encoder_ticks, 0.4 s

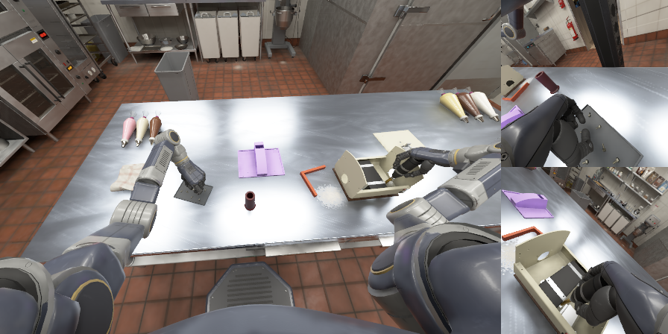R joints 59 59 9 44 32 -100 -76, 432 -618 148, 0 7 -100, 94 34 3, 27, tips 15 28 123, 23 70 125, 6 70 124, -10 43 56, -22 42 51. L joints 19 49 -32 41 51 -115 -118, 470 211 29, -15 10 -98, 62 78 -2, 3, tips 18 -34 106, 18 -60 108, 6 -44 74, -10 -40 66, -21 -39 60. Torso joints 581. Base. Camera 107 -7 673, 59 -4 -80, -7 -100 0
2723,2717,2145,2548,2413,915,1178,27,15,28,123,23,70,125,6,70,124,-10,43,56,-22,42,51,2261,2606,1679,2519,2626,737,709,3,18,-34,106,18,-60,108,6,-44,74,-10,-40,66,-21,-39,60,581,0,0,2048

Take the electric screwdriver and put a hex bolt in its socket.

2725,2722,2145,2539,2412,919,1174,12,18,56,112,21,53,120,6,58,120,-10,43,56,-21,42,51,2261,2606,1679,2520,2626,737,709,3,18,-34,106,18,-59,108,6,-44,73,-10,-41,65,-21,-39,59,581,0,0,2048
